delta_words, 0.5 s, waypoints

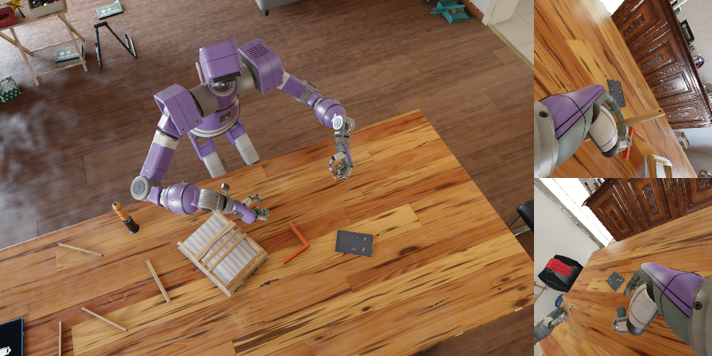R -105 1399 769, 69 42 59, 50 31 -81, 14, tips 18 27 107, 17 67 108, 6 44 74, -10 40 66. L 163 1458 924, -68 16 -72, -69 -47 55, 3, tips 18 -33 106, 18 -58 108, 7 -45 63, -10 -43 56. Base. Camera 2397, -6 84 53, 100 7 0

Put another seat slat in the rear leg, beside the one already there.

R right 50 down 8 away 29 tipaway 16 cw 8 tipright 12 close 1i500500500m500499500r500501499 L left 75 up 55 near 32 tipnear 11 ccw 1 tipleft 18 close 3t501495497i501507496m500500500r500500500
